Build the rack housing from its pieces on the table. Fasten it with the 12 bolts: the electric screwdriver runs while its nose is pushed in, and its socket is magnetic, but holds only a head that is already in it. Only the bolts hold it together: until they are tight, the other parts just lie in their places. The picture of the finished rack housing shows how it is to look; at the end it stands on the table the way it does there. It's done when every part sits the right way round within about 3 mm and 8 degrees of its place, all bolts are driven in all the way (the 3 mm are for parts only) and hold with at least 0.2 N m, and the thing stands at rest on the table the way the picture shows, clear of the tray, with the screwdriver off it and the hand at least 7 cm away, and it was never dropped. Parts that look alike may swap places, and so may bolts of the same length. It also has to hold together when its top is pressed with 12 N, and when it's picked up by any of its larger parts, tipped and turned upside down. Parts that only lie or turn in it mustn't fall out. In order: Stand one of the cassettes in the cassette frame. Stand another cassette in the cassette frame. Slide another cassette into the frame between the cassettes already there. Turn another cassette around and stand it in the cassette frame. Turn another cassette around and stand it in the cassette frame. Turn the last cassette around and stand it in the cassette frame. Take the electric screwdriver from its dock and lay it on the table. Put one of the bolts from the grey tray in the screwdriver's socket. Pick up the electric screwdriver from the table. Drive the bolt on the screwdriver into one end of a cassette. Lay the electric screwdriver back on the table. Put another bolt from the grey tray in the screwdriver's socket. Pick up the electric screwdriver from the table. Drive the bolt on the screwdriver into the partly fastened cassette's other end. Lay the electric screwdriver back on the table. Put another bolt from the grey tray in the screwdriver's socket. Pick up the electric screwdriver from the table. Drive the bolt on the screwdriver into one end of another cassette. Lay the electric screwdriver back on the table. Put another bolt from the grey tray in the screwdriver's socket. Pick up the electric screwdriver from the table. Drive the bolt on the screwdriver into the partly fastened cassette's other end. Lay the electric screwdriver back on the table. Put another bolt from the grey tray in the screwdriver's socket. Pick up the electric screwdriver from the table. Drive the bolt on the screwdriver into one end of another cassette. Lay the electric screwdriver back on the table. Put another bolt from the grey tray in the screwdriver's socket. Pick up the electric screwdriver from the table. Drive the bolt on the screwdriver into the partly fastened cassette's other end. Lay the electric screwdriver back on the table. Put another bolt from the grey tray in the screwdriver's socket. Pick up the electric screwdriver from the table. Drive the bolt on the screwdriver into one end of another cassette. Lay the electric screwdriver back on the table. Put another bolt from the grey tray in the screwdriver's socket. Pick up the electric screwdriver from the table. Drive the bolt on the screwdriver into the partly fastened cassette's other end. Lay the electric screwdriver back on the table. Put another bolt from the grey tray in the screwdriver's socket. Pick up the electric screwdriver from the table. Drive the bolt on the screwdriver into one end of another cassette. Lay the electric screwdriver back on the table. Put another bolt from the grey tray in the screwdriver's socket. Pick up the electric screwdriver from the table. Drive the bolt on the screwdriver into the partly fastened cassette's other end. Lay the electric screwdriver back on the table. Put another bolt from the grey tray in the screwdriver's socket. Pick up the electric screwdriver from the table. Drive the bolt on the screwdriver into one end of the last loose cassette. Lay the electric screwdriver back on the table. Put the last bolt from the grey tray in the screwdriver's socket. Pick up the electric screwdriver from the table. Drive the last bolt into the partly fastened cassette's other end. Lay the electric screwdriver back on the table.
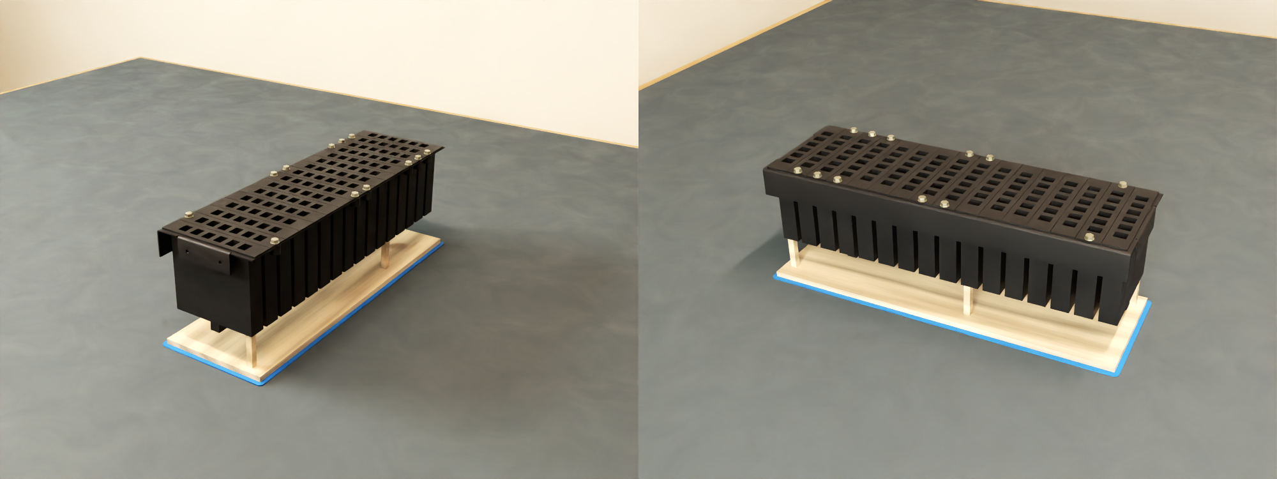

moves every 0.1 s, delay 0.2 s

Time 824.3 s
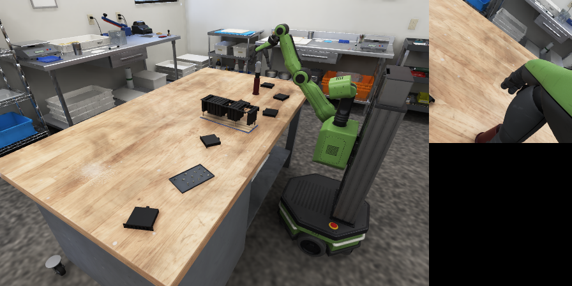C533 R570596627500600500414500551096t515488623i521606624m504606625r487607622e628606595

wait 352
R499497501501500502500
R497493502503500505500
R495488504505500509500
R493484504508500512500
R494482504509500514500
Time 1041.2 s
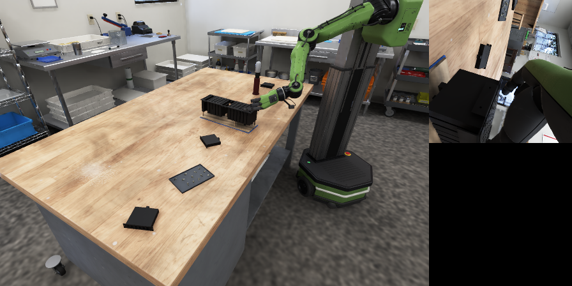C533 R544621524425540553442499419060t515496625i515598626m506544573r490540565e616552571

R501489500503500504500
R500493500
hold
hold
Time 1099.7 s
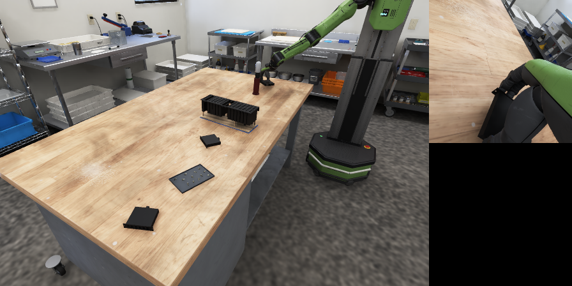C533 R591642678500600504463496593066t515507624i524588626m507587625r490543556e665568682

Rt501520498
hold
hold
hold
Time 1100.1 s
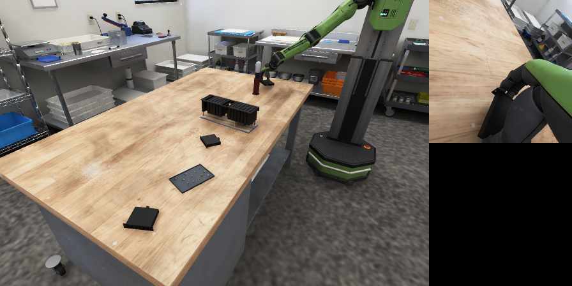C533 R591641678500600504463496593066t515507624i524588626m507587625r490543556e664568682

R501502500500501500500
R500504501499503500500t500521498
R499507501498504500500
R500510501498504499500
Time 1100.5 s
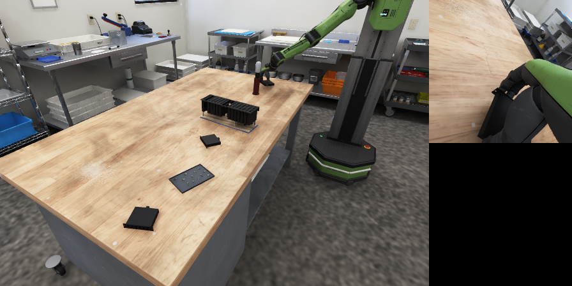C533 R591642679500600504464497593066t515507624i524588626m507587625r490543556e664568682

R500510500498500500500
R500508498499495500500
R501505498500494500500
R501503499500496500500
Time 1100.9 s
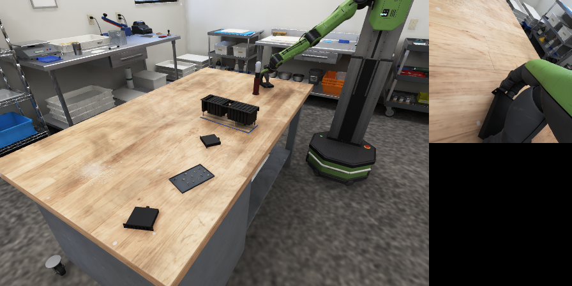C533 R591646679501600501466500594066t515507624i524588626m507587625r490543556e663567678

hold
hold
Ri500489500
hold
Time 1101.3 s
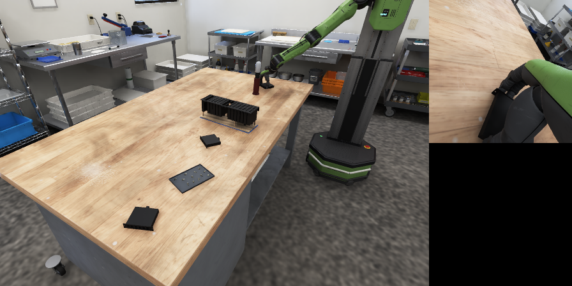C533 R591647678501600501461500592066t515507624i524588626m506587625r490543556e664568679

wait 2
R500500499t501510500i500494500m500495499
Rt500501500i499500500m500499500
R501499499t500499500i500502500m500502500
R501498500t500498500i500503500m500503500
R500497500t500497500i500504500m500504500
R500496500501501500500t500491500i500507500m500508500r500499502
R500493500t500485499i500513499m500515500r500499505
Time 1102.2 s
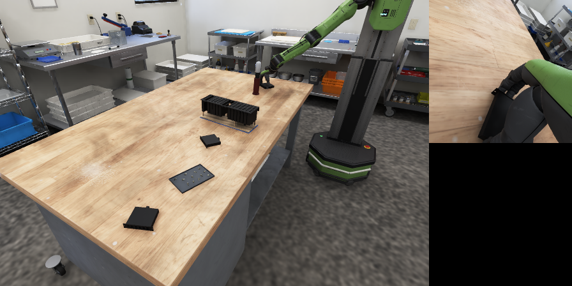C533 R592647678501600501461499592070t515505624i524591626m507589625r490543556e665569680

R500489500502501500500i500509500m500512500r500499505
R500482499503502500500t500494499i500505499r500499506
R500476499504502501500r500499505
R501479499503502501500r500499504
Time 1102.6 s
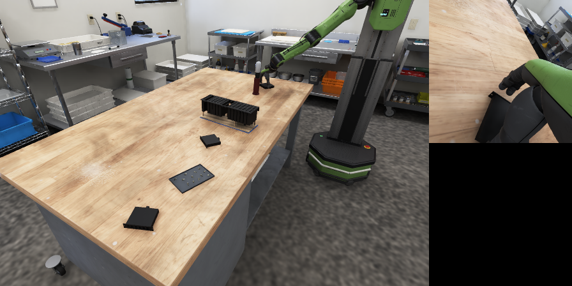C533 R591644678501600503463498593096t515490624i524604625m507603626r490542560e664568681

hold
R500498500r500500501
Rr500500501
hold
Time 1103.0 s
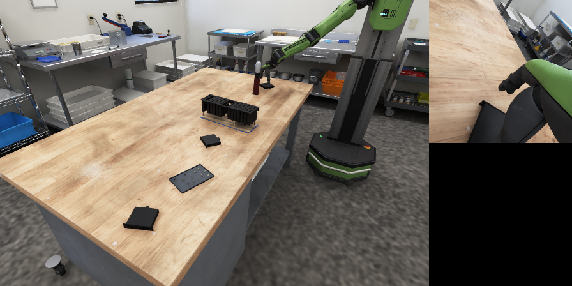C533 R592636678500600507465494594096t515490623i523600626m507604625r490540565e664568684

hold
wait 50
R501499500
R501496500
R500494500e500494499
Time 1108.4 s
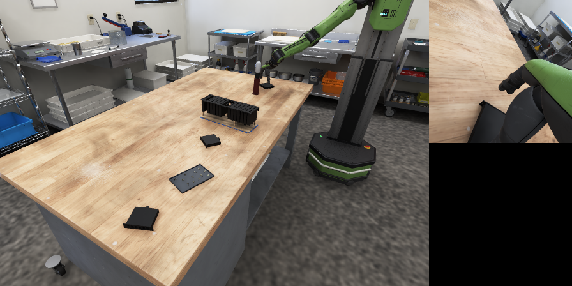C533 R591636678500600507465494593096t515490623i524601626m507604625r490540566e664568684

hold
hold
hold
hold
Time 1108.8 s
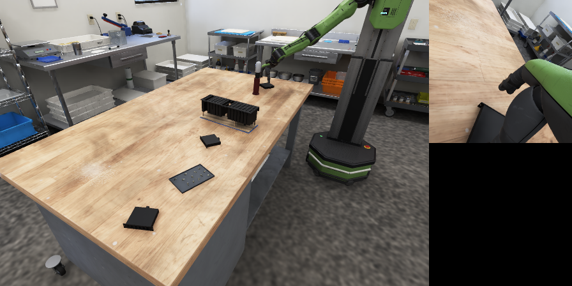C533 R591635678500600507465494593096t515490623i524601626m507604625r490540566e664566683

hold
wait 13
R500493500501500499500
R498481501503501499500
R496468503504502499500
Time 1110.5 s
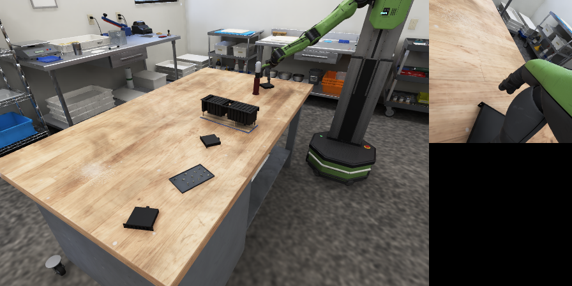C533 R591635678500600507465494593096t515490623i524601626m507604625r490540566e664566683

R496458505505503499500
R495452504506502499500
R495450503505501500500
R491453500503498502500
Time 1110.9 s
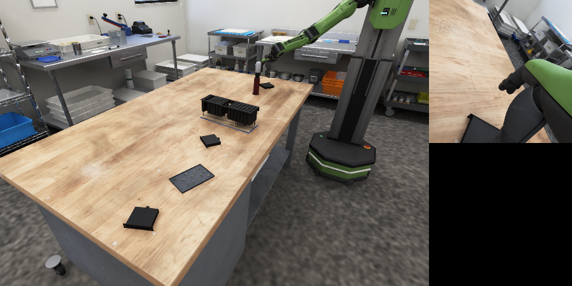C533 R590623679502599512467489594096t515490623i524601626m507604625r490540566e662563686

R485455498501495505500
R481456498501492507500
R480456499501491508500
R482456501501492509500
